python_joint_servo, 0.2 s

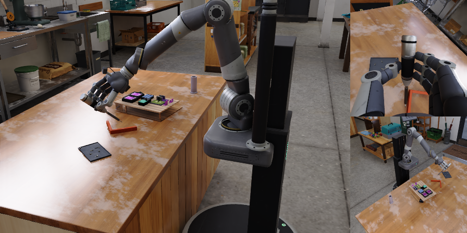R joints -38 8 -33 121 70 29 -29, 649 161 198, 63 41 -66, 70 -67 25, 27, tips 0 -28 176, 30 22 177, 0 22 177, -30 22 178. Torso joints 587. Base. Camera -206 1396 751, 34 -86 -39, -93 -36 -2
arm.servo_j([-0.659, 0.139, -0.583, 2.117, 1.215, 0.504, -0.505])
arm.gripper.move(0.027)
arm.move_thumb(0.000, -0.028, 0.176)
arm.move_index(0.030, 0.022, 0.177)
arm.move_middle(0.000, 0.022, 0.177)
arm.move_ring(-0.030, 0.022, 0.178)
torso.move(0.587)
base.move(0.000, 0.000, 0.000)

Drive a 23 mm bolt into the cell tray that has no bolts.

arm.servo_j([-0.489, 0.164, -0.622, 2.092, 1.165, 0.852, -0.764])
arm.gripper.move(0.012)
arm.move_thumb(0.000, -0.003, 0.166)
arm.move_index(0.030, 0.009, 0.173)
arm.move_middle(0.000, 0.009, 0.173)
arm.move_ring(-0.030, 0.007, 0.173)
